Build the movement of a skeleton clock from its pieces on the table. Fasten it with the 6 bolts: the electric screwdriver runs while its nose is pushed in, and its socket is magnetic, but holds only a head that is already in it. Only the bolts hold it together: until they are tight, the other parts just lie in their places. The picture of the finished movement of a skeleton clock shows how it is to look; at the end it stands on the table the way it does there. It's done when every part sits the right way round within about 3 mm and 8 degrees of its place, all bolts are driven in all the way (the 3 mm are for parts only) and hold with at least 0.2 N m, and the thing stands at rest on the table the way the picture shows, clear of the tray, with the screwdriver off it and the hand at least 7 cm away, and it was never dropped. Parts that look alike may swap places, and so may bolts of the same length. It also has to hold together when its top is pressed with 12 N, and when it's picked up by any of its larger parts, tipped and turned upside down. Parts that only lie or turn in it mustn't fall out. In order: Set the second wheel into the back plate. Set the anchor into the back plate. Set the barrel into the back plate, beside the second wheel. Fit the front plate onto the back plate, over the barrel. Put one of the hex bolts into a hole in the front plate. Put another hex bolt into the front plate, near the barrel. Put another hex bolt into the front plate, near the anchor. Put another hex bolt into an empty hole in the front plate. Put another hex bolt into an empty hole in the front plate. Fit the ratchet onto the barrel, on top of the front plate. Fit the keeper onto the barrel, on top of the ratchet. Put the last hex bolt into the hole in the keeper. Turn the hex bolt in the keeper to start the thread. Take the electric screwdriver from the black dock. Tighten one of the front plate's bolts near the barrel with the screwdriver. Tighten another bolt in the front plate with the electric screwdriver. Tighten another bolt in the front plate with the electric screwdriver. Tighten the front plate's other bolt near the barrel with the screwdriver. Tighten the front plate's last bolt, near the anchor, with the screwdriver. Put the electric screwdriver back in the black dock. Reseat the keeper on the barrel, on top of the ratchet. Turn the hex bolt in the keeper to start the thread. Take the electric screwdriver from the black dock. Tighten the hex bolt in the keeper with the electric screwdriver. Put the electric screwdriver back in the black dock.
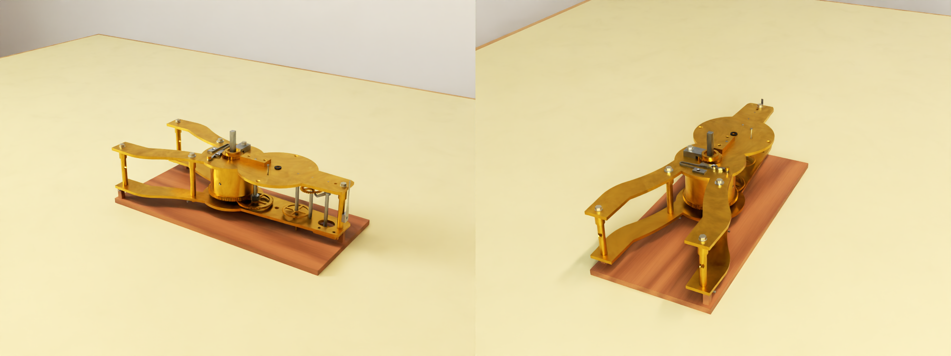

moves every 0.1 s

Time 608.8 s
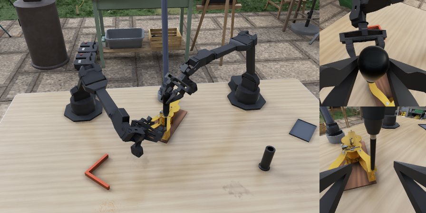C537 R496698474556543571577505436065 L501668479439565455441501581034

hold
hold
hold
hold
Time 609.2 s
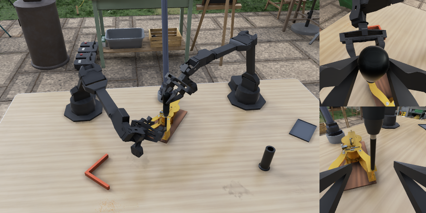C537 R496698474556543571577505436065 L501668479439565455441501581034

hold
hold
hold
hold
